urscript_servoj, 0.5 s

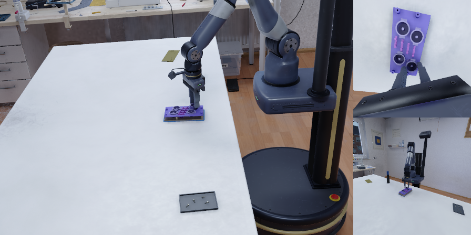R joints -22 37 98 0 44 -2, 442 156 47, 0 0 -100, 41 -91 0, 30. Torso joints 430. Base. Camera 443 1707 900, 4 -86 -51, -100 -1 -8
servoj([-0.3884, 0.6541, 1.7154, -0.0029, 0.7656, -0.0316])
rq_move(185)
set_torso([0.430])
set_base([0.000, 0.000, 0.0000])

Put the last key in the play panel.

servoj([-0.3892, 0.6644, 1.7175, -0.0039, 0.7529, -0.0300])
rq_move(255)
